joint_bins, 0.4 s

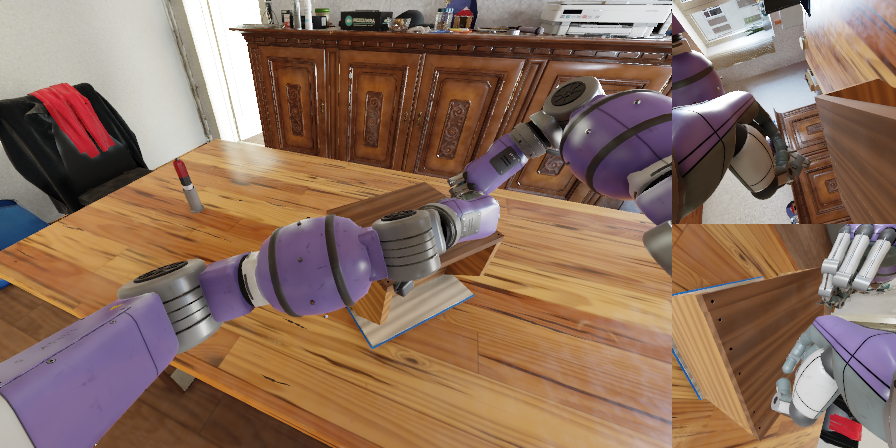R joints 110 25 -65 31 108 -90 -150, 683 -194 256, 60 31 -74, -70 65 -29, 1, tips 18 35 107, 18 59 108, 6 43 74, -10 40 66. L joints 85 11 -71 102 3 -48 -18, 582 -161 281, 94 -5 -32, 2 99 -11, 0, tips 18 -40 106, 19 -53 108, 6 -44 70, -10 -41 62. Torso joints 431. Base. Head 7 39. Camera 171 10 564, 77 9 -64, 12 -99 0

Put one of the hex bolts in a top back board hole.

128 128 128 128 128 128 128 5 128 128 128 128 128 128 128 128 128 128 128 128 134 113 117 112 122 136 115 1 128 128 128 128 128 128 128 128 128 128 128 128 128 128 128 128 128 128
